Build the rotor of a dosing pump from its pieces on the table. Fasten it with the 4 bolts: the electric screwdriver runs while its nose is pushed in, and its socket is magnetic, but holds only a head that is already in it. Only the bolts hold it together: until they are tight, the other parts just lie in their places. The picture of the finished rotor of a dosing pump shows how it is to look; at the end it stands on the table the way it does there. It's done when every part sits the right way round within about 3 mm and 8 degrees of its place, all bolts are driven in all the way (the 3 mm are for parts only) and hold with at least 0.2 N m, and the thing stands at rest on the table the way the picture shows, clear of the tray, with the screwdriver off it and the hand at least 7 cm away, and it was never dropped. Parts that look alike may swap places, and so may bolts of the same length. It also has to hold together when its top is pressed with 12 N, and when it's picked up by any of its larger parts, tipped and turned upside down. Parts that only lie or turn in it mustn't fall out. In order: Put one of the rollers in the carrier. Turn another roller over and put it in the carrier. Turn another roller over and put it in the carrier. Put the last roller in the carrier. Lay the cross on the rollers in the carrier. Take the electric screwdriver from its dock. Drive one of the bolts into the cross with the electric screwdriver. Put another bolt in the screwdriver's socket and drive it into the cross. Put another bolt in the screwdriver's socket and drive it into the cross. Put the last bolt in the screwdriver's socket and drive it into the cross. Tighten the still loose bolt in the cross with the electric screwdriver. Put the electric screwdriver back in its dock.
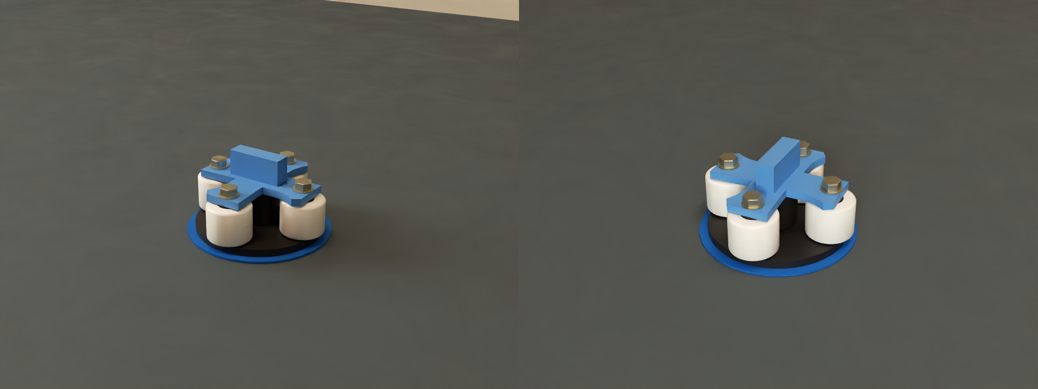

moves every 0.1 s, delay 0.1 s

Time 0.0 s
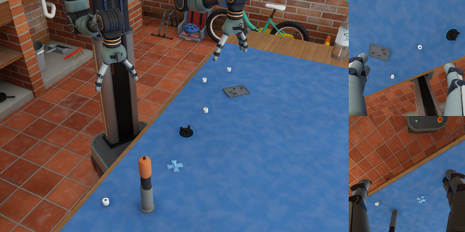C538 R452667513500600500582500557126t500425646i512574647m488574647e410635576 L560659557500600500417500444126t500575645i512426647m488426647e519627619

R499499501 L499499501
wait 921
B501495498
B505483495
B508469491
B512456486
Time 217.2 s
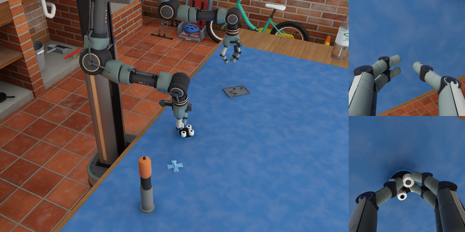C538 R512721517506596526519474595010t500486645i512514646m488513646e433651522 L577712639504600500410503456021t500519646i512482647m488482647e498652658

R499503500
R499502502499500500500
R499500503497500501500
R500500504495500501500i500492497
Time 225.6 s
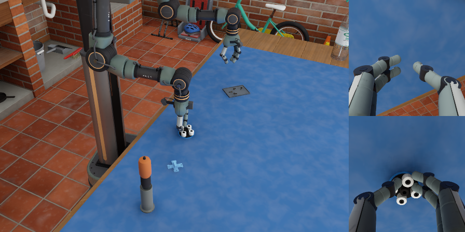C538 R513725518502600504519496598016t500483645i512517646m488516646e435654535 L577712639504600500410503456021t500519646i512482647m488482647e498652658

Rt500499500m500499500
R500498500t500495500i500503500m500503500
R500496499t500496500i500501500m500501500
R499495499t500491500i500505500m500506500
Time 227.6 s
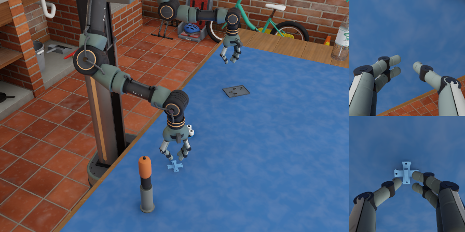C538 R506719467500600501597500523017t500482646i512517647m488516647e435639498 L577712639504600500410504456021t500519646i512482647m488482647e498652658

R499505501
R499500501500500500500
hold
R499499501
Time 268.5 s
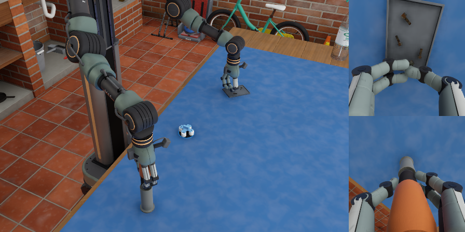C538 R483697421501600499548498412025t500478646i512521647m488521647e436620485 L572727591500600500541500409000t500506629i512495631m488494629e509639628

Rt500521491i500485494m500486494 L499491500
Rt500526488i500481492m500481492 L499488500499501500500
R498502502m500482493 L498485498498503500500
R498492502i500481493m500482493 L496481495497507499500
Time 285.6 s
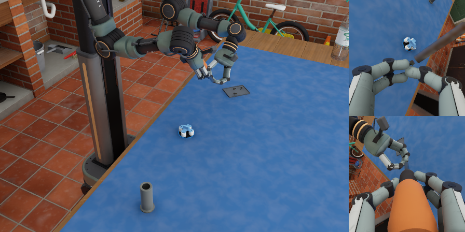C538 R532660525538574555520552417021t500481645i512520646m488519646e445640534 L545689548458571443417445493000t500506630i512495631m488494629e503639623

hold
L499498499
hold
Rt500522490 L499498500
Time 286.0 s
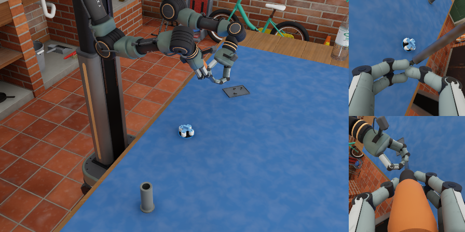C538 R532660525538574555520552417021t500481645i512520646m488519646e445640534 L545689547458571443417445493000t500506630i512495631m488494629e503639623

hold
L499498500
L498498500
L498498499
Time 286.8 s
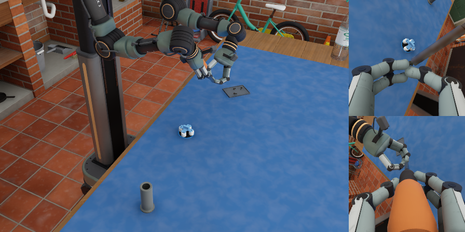C538 R532660524538574555520551417021t500481645i512520646m488519646e445640534 L545688547458571443417445493000t500506629i512495631m488494629e503639623

L499498500
hold
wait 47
Ri500478491
L500499501
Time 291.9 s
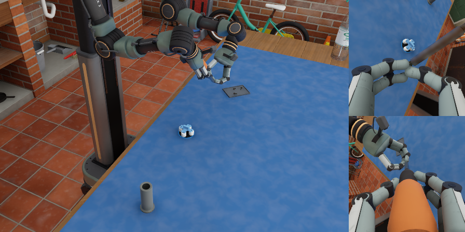C538 R532660525538574555520552417021t500481645i512520646m488519646e445640534 L545688546458570443417445493000t500506629i512495631m488494629e503639623

hold
hold
L498500501
hold
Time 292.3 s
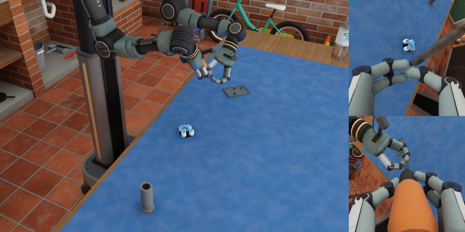C538 R532660525538574555520552417021t500481645i512520646m488519646e445640534 L545688547458570442417445493000t500506629i512495631m488494629e503639623

L498499501
L498498500
hold
hold
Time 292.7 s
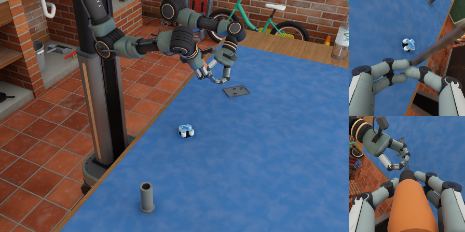C538 R532660525538574555520552417021t500481645i512520646m488519646e445640534 L545688547458571443417445493000t500505629i512495631m488494629e503639623

L499498499
L498497499
Rt500522491 L498497499
hold
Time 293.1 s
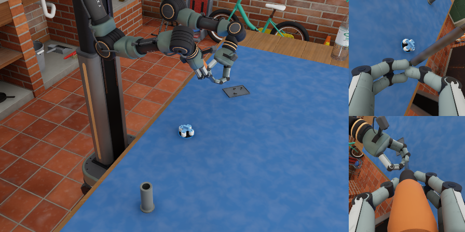C538 R532660524538574555520552417021t500481645i512520646m488519646e445640534 L544688546458571443417445493000t500505629i512495631m488494629e502639622

hold
hold
hold
hold
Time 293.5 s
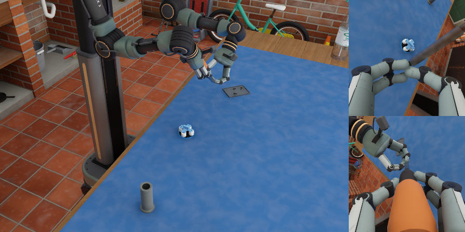C538 R532660524538574555520551417021t500481645i512520646m488519646e445640533 L544688546458570443417445493000t500505629i512495631m488494629e502639622

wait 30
Lt500499499
hold
hold
hold
hold
hold
hold
hold
hold
hold
Ri500478490
hold
hold
hold
hold
hold
L500499501
L501501502
L502503503
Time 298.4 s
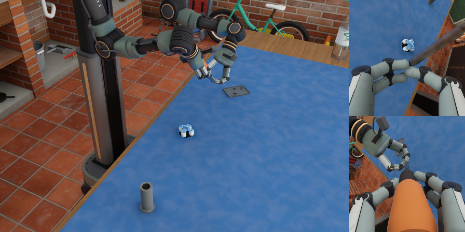C538 R532660524538574555520551417021t500481645i512520646m488519646e445640534 L544688546458570443417445493000t500506629i512495631m488494629e502639622

L502504504
L501503504
hold
hold
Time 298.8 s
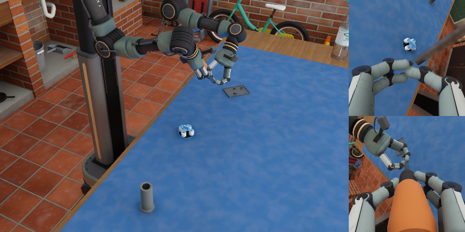C538 R532660525538574555520552417021t500481645i512520646m488519646e445640534 L545690547458570443417445493000t500506629i512495631m488494629e503639623

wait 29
Rm500482493
hold
hold
hold
hold
hold
hold
hold
hold
hold
R499498500500501501500 L499499501499501499500
R500497499501502502500 L499499500497502499500
R501497499501502502500 L499499500495503499500
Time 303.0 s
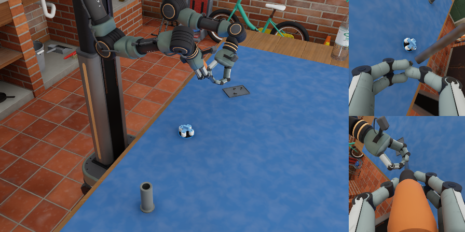C538 R532660525538575555518552417021t500481645i512520646m488519646e445639534 L545690547458570442416445494000t500506629i512495631m488494629e503639623

L500499500494504499500
R500498500500501500500 L501500501495503499500
hold
L499499501
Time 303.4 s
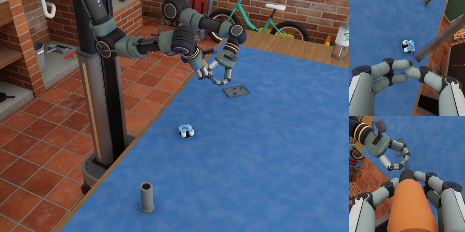C538 R532660524538575555516553417021t500481645i512520646m488519646e446639533 L546690547457566439416446501000t500506629i512495631m488494629e505639624

hold
hold
hold
hold
hold
hold
hold
hold
hold
hold
hold
hold
hold
hold
hold
hold
hold
hold
hold
Rt500523490
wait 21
L498497499
L498496499
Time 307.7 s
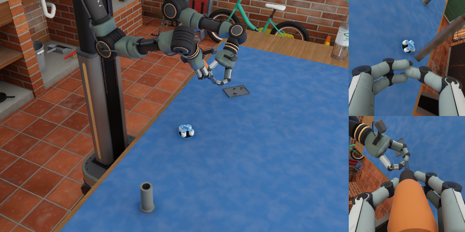C538 R532660524538575555516553417021t500481645i512520646m488519646e446639533 L546690547457566439416446501000t500506629i512495631m488494629e505639624

L498496499
L498497499
hold
L499498500
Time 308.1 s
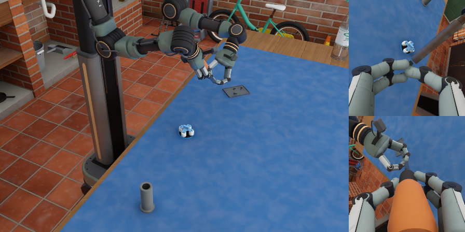C538 R532660524538575555516553417021t500481645i512520646m488519646e446639533 L545689546457566439416446501000t500506629i512495631m488494629e504639624

L499498500
L499497500
hold
L498498500
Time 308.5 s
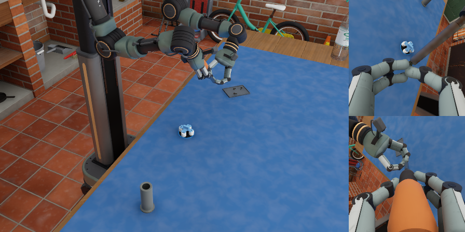C538 R532660524538575555516553417021t500481645i512520646m488519646e446639533 L545688546457566439416446501000t500506629i512495631m488494629e504639624

hold
L498498499i500505497
hold
L498497499t500499500
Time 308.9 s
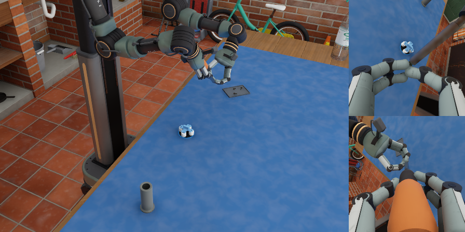C538 R532660524538575555516553417021t500481645i512520646m488519646e446639533 L545688546457566439416446501000t500506629i512495631m488494629e504639623

hold
L499499500
hold
hold
L499499501
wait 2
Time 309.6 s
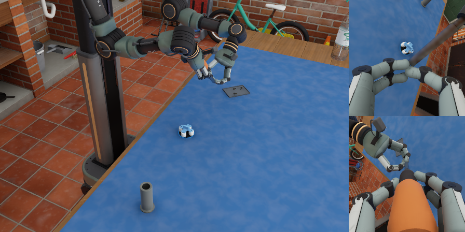C538 R532660524538575555516553417021t500481645i512520646m488519646e446639533 L545688545457566439416446501000t500506630i512496631m488495629e504639623

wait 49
Ri500479491
hold
hold
Li500503497
Lt500499500i500501499
Lt500501500i500499500m500499500
Lt500502500i500498500m500498500
Lt500504500i500497500m500496500
Lt500505500i500495500m500495500
Lt500508501i500493500m500494501
Lt500507500
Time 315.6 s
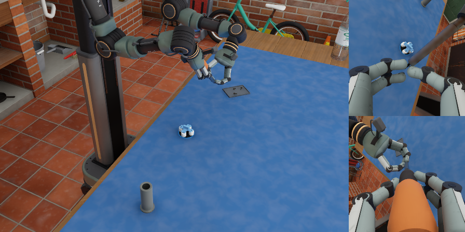C538 R532660524538575555516553417021t500481645i512520646m488519646e446639533 L545688546457566439416446501002t500510630i512492631m488491629e504639623

Lt500504500
hold
R498498500500499499500 Lt500499500
R497495498498495496500 L502495505
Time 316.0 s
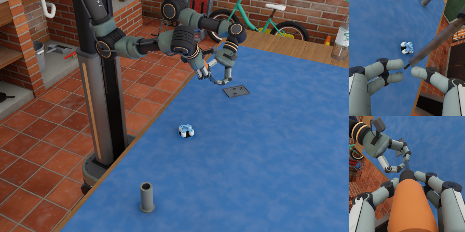C538 R532660524538575555516553417021t500481645i512520646m488519646e446639533 L545688546457566439416446501011t500515630i512487631m488487630e504639623

R495492495495491492500 L505491510
R493488492493486489500 L512490522504501497500
R492486490492483487500 L519493532509501494500
R493486490492483486500 L523504539515501490500
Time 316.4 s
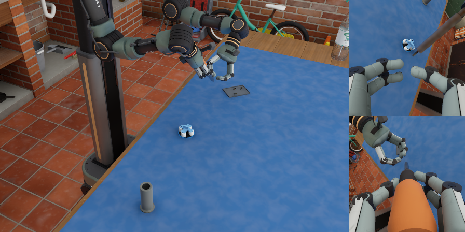C538 R530657522538574556535544417021t500481645i512520646m488519646e445639531 L549685552458570442414449500010t500514630i512487631m488487630e505639626

R493489493494486489500 L523517539519501487500
R495493496496492493500 L523524539521501486500
L523525538521501485500
L523526537522501485500
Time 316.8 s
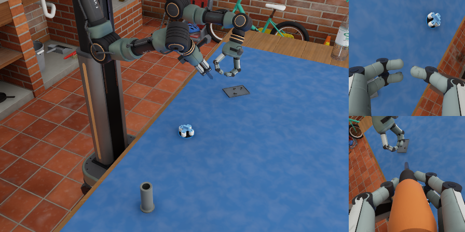C538 R529653519539573556554531422021t500481645i512520646m488519646e443639525 L559693569472589464406466489010t500514630i512487631m488487630e508639630

L522527538522501485500
L522527538522501485500
L522528539522501485500
L521530537522501485500
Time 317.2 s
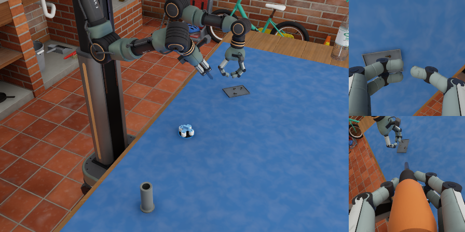C538 R529654519539573556554531422021t500481645i512520646m488519646e442639525 L570705585492600494402491484010t500514630i512487631m488487630e507639629

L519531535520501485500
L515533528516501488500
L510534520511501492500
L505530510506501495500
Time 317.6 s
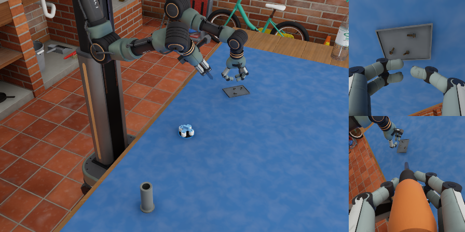C538 R529654519539573556553531422021t500481645i512520646m488519646e442639525 L578719599509597520402512486010t500514630i512487631m488487630e507639627

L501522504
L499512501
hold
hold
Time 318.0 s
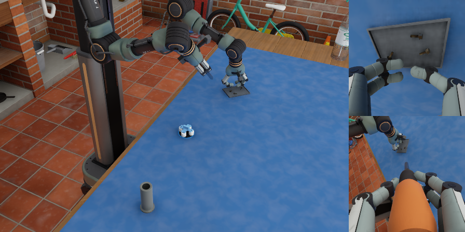C538 R529654519539573556553531422021t500481645i512520646m488519646e442639526 L579727601512596524402516487010t500514630i512487631m488487630e510637625

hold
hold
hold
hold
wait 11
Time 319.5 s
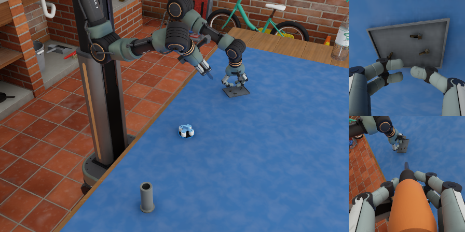C538 R529654519539573556553531422021t500481645i512520646m488519646e442639525 L579727601513596523402516487010t500514630i512487631m488487630e510637625

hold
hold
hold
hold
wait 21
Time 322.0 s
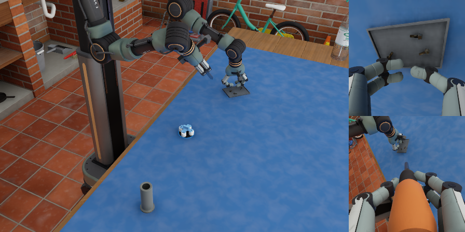C538 R529654519539573556553531422021t500481645i512520646m488519646e442639525 L579727601513596523402516487010t500514630i512487631m488487630e510637625

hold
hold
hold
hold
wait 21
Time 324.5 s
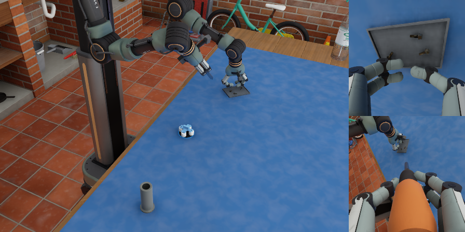C538 R529654519539573556553531422021t500481645i512520646m488519646e442639525 L579727601513596523402516487010t500514630i512487631m488487630e510637625

hold
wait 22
L498500499498501501500
L497500496495503503500
L494500494491506506500
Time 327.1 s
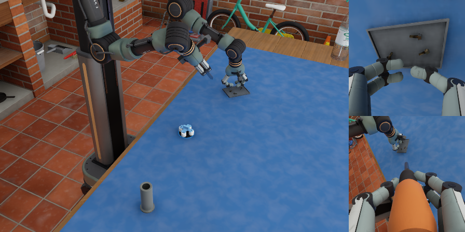C538 R529654519539573556553531422021t500481645i512520646m488519646e442639525 L579727601512597522402515487010t500514630i512487631m488487630e510637625

L492500492487508508500
L491500493487508508500
L493499494489507507500
L495499497492505505500
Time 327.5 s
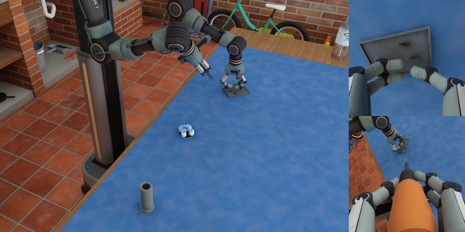C538 R529654519539573556553531422021t500481645i512520646m488519646e442639525 L576727597504600506400504495010t500514630i512487631m488487630e510638629

hold
hold
hold
hold
hold
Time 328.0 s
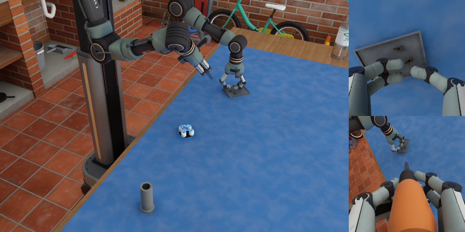C538 R529654519539573556553531422021t500481645i512520646m488519646e442639525 L575727596499600499400499500010t500514630i512487631m488487630e511638631

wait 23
L498500500
L498502500
L498504500
L499505500
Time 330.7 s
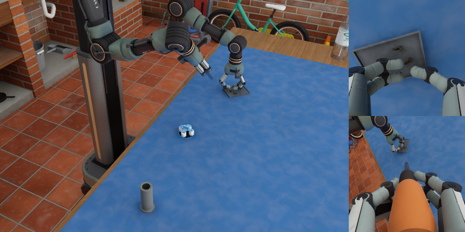C538 R529654519539573556553531422021t500481645i512520646m488519646e442639525 L575728596499600499400499500010t500514630i512487631m488487630e511638631

L499506500
L499506500
L499504500
hold
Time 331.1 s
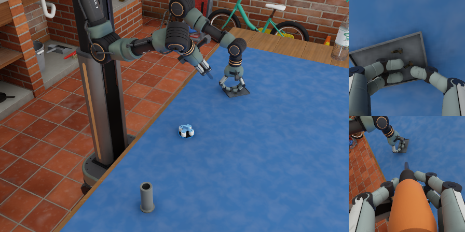C538 R529654519539573556553531422021t500481645i512520646m488519646e442639525 L575731596499600499400499500010t500514630i512487631m488487630e512637630

L498500501
Lt500497500i500503500m500503501
Lt500495500i500505500m500504501
Lm500505500
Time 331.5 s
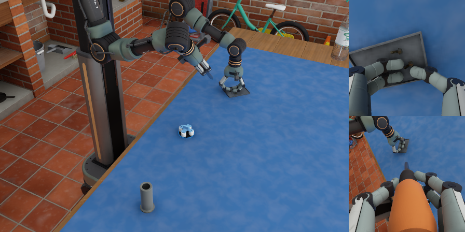C538 R529654519539573556553531422021t500481645i512520646m488519646e442639525 L575731596500600499400500500008t500513629i512488630m488488631e512637630

Lt500496500i500505500m500505500
Lt500496500i500505500m500505500
Lm500504500
Lt500499499i500501499m500501499
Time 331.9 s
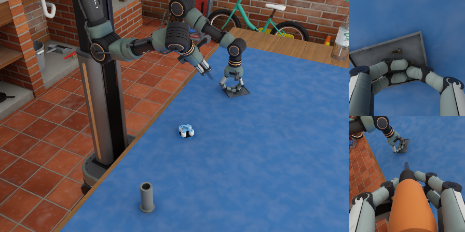C538 R529654519539573556553531422021t500481645i512520646m488519646e442639525 L575731596500600499400500500000t500508629i512494630m488494630e512637630

Lt500498498i500502499m500502499
Lm500502499
L500497500
L499493500
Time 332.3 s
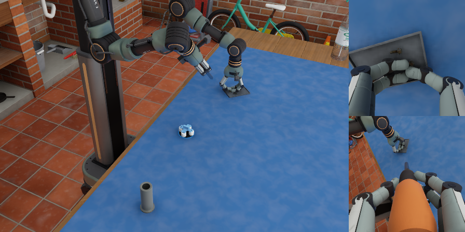C538 R529654519539573556553531422021t500481645i512520646m488519646e442639525 L575732596499600499400499500000t500507628i512495630m488496630e512637630

L499491501
L499491501
L499491501
L499492500
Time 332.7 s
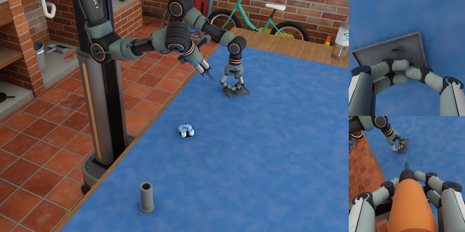C538 R529654519539573556553531422021t500481645i512520646m488519646e442639525 L575728596500600499400500500000t500507628i512495630m488496630e511638631

L499495500
hold
L499498501
hold
hold
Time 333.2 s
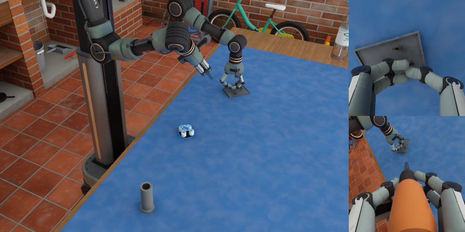C538 R529654519539573556553531422021t500481645i512520646m488519646e442639525 L575727596499600499400499500000t500507628i512495630m488496630e510638631

hold
Li500502499
hold
hold
hold
